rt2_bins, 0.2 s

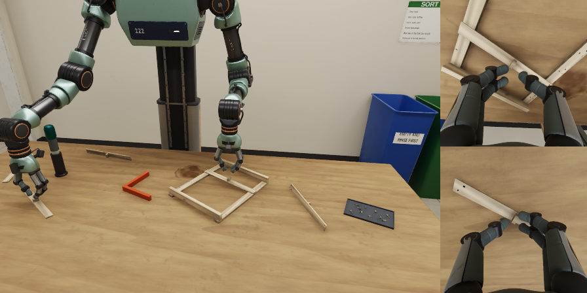R 520 -358 39, 0 0 -100, 3 100 0, 16, tips 0 -17 145, 12 16 146, -12 16 146. L 304 299 69, -1 1 -100, 0 -100 -1, 16, tips 0 17 146, 12 -16 146, -12 -16 146. Base. Camera 1242 376 605, -90 -11 -43, -12 99 1

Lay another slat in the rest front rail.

0 127 129 123 128 128 128 223 128 128 128 128 128 128 128 128 128 128 128 128 128 128 128 222 128 128 128 128 128 128 128 128 128 128 128 128
